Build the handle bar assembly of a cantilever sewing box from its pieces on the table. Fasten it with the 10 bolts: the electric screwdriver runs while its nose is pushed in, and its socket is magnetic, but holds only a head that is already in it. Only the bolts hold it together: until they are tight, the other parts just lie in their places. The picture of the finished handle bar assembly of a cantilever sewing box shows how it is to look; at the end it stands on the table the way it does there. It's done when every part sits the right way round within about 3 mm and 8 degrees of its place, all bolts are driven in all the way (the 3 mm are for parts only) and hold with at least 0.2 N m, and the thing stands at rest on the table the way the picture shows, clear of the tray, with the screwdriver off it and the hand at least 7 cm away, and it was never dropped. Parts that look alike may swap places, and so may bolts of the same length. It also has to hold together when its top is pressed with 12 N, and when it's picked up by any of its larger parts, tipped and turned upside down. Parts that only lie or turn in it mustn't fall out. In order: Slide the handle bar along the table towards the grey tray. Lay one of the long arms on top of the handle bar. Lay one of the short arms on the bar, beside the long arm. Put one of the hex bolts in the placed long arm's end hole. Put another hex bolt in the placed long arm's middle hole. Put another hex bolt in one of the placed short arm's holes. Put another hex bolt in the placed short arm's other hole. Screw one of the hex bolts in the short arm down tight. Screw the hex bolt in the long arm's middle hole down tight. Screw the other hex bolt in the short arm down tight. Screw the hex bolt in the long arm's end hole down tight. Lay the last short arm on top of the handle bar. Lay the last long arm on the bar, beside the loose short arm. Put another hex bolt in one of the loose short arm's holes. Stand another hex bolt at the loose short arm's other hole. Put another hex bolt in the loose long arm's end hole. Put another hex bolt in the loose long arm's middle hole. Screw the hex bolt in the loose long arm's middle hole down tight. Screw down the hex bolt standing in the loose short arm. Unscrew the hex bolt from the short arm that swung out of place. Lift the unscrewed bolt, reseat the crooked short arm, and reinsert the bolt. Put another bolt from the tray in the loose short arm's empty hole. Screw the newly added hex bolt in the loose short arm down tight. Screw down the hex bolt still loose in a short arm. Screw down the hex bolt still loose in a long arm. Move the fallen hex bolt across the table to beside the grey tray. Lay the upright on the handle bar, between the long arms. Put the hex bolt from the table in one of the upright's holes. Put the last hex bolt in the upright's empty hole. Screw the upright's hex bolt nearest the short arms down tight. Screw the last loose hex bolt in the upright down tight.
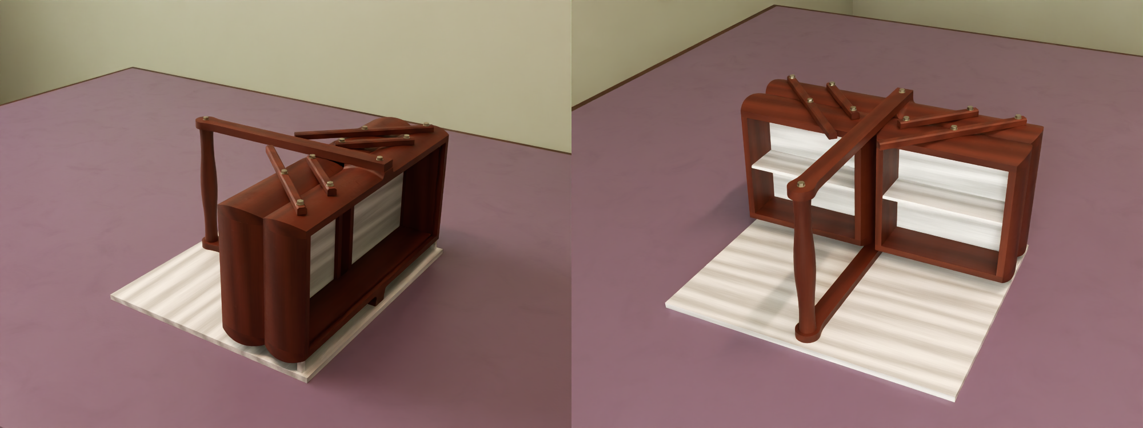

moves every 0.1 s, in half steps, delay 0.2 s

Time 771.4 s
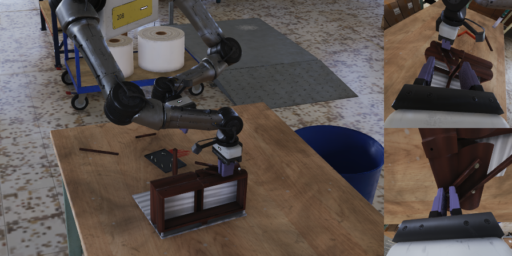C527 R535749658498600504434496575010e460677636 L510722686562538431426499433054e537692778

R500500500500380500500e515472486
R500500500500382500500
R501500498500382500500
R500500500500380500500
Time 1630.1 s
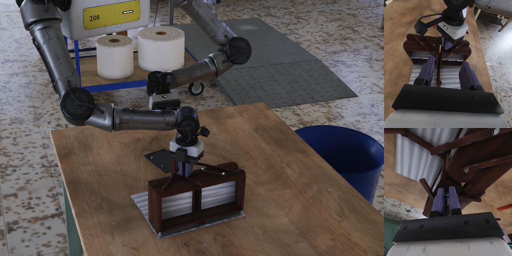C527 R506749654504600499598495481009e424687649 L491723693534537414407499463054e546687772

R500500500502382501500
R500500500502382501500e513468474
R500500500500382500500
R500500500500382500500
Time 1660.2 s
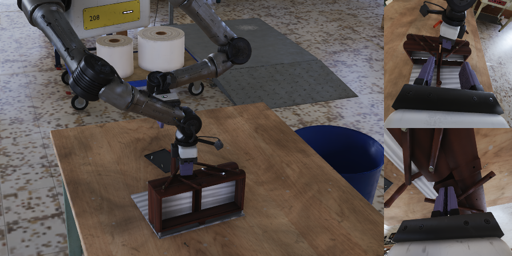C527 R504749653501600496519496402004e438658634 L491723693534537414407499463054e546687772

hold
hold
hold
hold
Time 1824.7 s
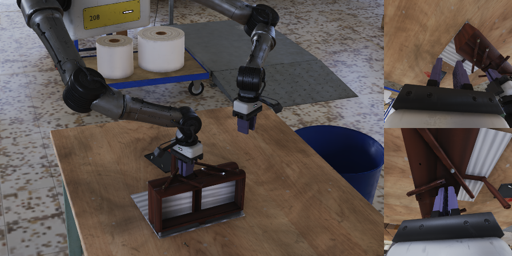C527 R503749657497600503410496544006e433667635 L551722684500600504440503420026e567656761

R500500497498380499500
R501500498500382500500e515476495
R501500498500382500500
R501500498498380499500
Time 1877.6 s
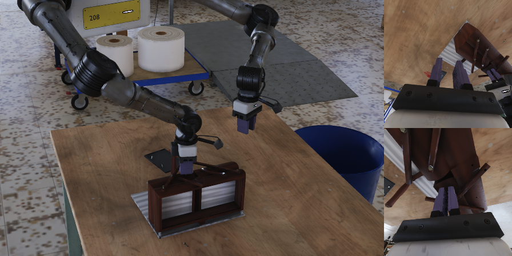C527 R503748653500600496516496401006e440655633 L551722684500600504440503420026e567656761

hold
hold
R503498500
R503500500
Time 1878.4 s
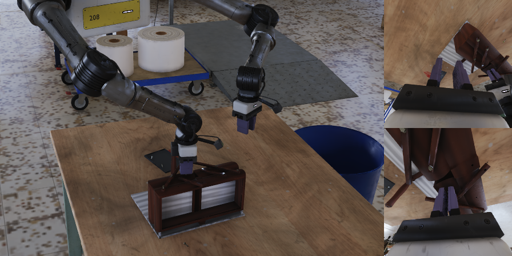C527 R503748653500600496516496401006e440655633 L551722684500600504440503420026e567656761

hold
hold
R500502500500506500500
R499502502499544502500e502500501
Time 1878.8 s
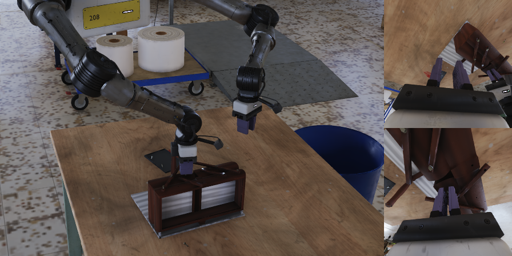C527 R504748653501600497516496401017e440655633 L551722684500600503440503420026e567656761

R499500502499590502500
R499498502500614500500
R499500502500620500500e490512499
R500502500500620500500
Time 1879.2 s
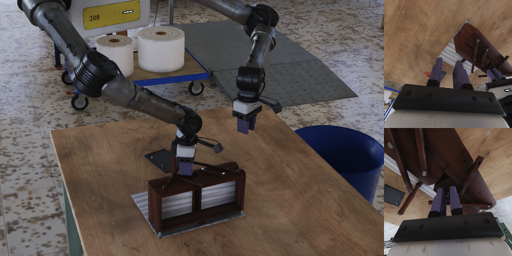C527 R503748654498600496472496404012e438657633 L551722684500600503440503420026e567656761

R503500500500618500500
R500500500500620500500
R500500500500620500500e490514502
R500500500500618500500
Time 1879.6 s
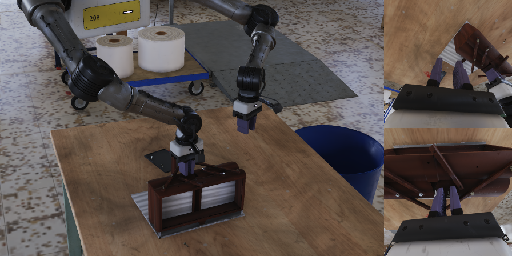C527 R503748656496600500404496473012e436661634 L551722684500600503440503420026e567656761

R500500500500618500500
R500502500500620500500
R500500500500620500500e490518505
R500500500500618500500
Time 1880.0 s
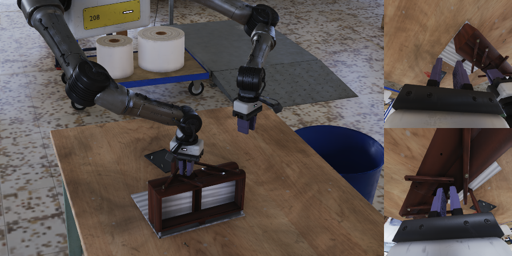C527 R504748657497600503413496549012e433665635 L551722684500600503440503420026e567656761

R500500500500618500500
R497502500500620500500
R500500500500620500500e489522509
R500500500500620500500
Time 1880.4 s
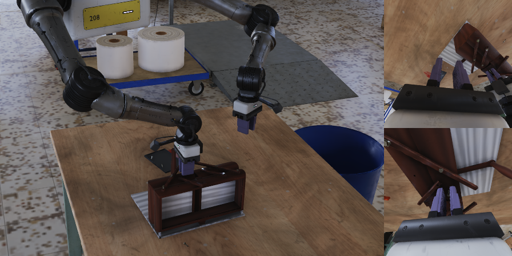C527 R505748657501600504495496600012e431670636 L551722684500600503440503420026e567656761

R500500500500618500500
R499502502500618500500e490524515
R500502500500620500500
R503500500500620500500
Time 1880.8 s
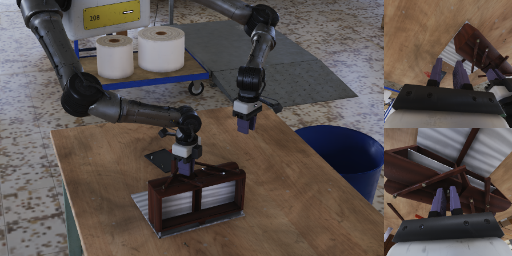C527 R506748656503600503567496574012e428675639 L551722684500600503440503420026e567656761

R502500501500620500500e488528519
R499500502500618500500
R498500499500618500488
R500500500500620500500e490526523
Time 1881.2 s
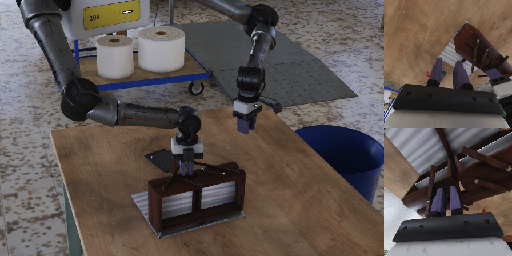C527 R506748654504600499598496483012e426681643 L551722684500600504440503420026e567656761

R502500501500614500500
R500500500500574500500
R500502500498528499500
hold
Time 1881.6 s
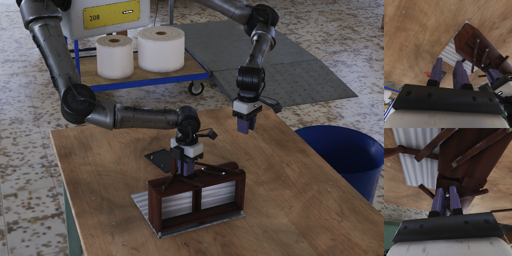C527 R505748653502600498562497421007e424686648 L551722684500600503440503420026e567656761

hold
hold
hold
hold
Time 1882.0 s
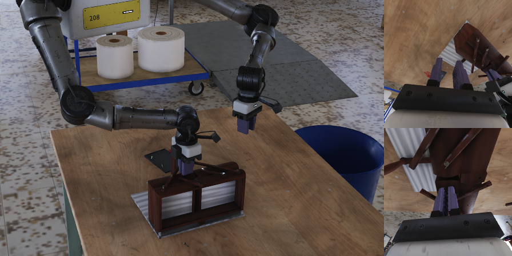C527 R504748653502600497557496418006e424687649 L551722684500600503440503420026e567656761

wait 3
R501500498500488500500
R501500498500444500500
R501502498500402500500e510474474
R501500498500384500500
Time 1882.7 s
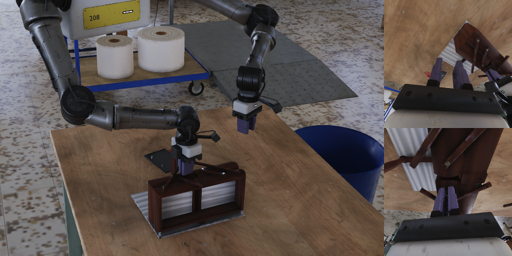C527 R505748653503600497571496429006e424686648 L551722684500600504440503420026e567656761

R500500500498380499500
R500500500498380499500e511468475
R500500500500380500500
R500500500502380501500
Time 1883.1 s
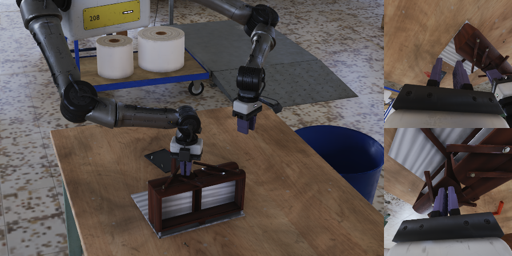C527 R506748655505600500598495521006e426679642 L551722684500600503440503420026e567656761

R498500499500380500500e513470482
R498500499500380500500
R498500499500382500500
R498500499499382502500
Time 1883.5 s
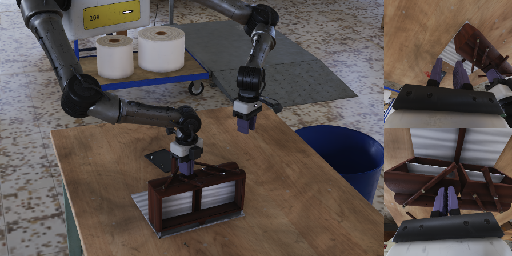C527 R506748656503600504554495584006e429673638 L551722684500600503440503420026e567656761

R498500499497380500500e516472488
R498500499498380499500
R498500499500382500500
R500500500500382500500e515474492
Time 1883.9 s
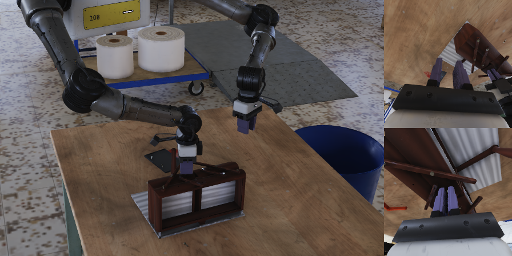C527 R505748657500600504458496591006e432668636 L551722684500600504440503420026e567656761

R501500498499380502500
R501500498500380500500
R500500500498380499500
R501500498498380499500e512478495
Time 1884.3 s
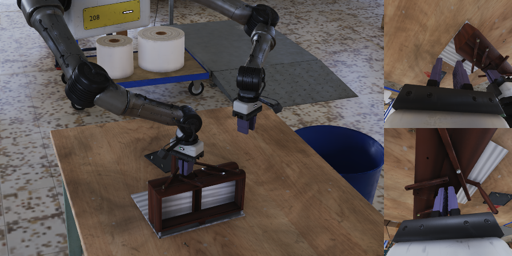C527 R503748657496600502403496524006e435663634 L551722684500600504440503420026e567656761

R501502498500380500500
R501500498500382500500
R501500498501382498500e510482498
R501500498501380498500
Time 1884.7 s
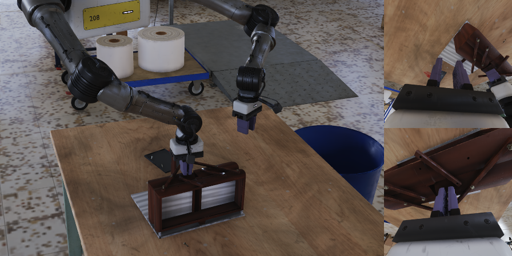C527 R502748655496600498421496439006e437659634 L551722684500600504440503420026e567656761

R501500498498380499500
R501500498498382499500e513484501
R501500498500394500500
R501500498500436500500
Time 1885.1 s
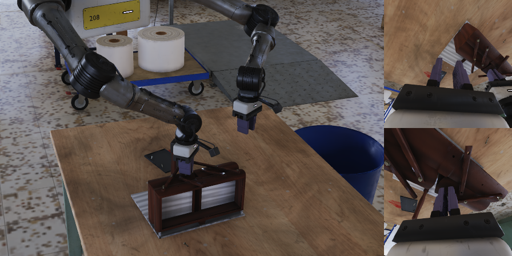C527 R503748654499600496497496400006e440655633 L551722684500600503440503420026e567656761

R501500498500478500500
hold
R501498498
R501496498
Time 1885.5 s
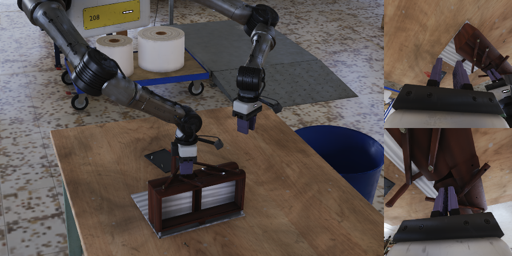C527 R504748653500600496516496401006e440654633 L551722684500600504440503420026e567656761

hold
R501494498
hold
hold
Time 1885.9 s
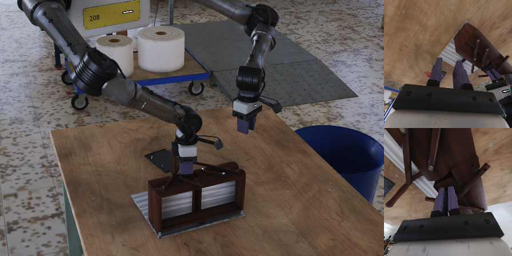C527 R504748653500600496516496401006e440654633 L551722684500600504440503420026e567656761

hold
hold
hold
hold
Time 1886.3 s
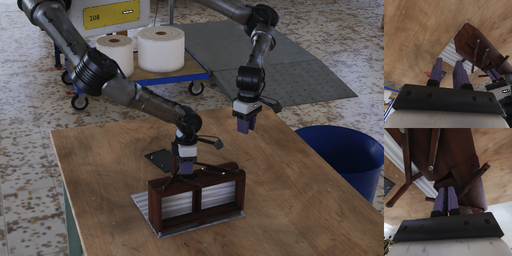C527 R504748653500600496516496401006e440654633 L551722684500600504440503420026e567656761

hold
hold
hold
hold
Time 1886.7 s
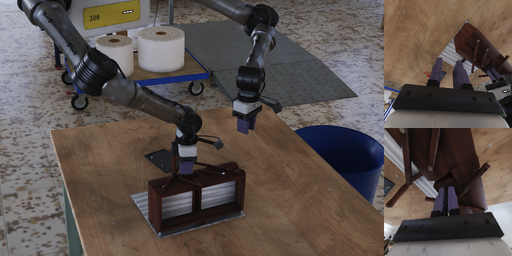C527 R504748653500600496516496401006e440654633 L551722684500600504440503420026e567656761

R500498500
hold
R502500501
hold
